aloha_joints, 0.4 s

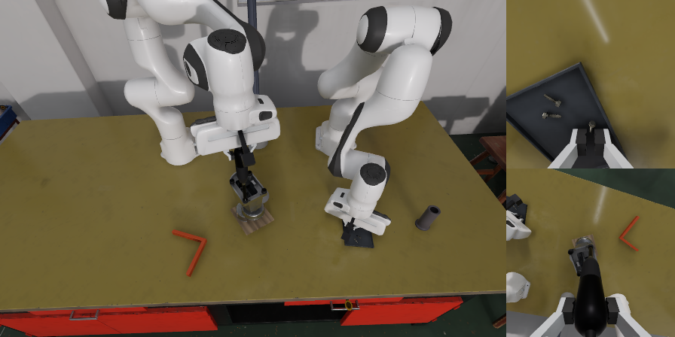R joints 2 -8 33 116 5 71 18, 479 -48 403, 0 0 -100, 25 -97 0, 33. L joints -8 23 9 149 -23 9 -189, 478 315 18, 0 0 -100, -54 -84 0, 8. Camera 969 -6 884, -67 -2 -74, 2 100 -4
[-0.134, 0.404, 0.157, 2.593, -0.407, 0.165, -3.300, 0.10, 0.036, -0.147, 0.571, 2.027, 0.088, 1.237, 0.317, 0.41]

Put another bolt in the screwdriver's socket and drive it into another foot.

[-0.130, 0.413, 0.151, 2.589, -0.410, 0.158, -3.298, 0.11, 0.036, -0.148, 0.571, 2.028, 0.088, 1.236, 0.317, 0.01]
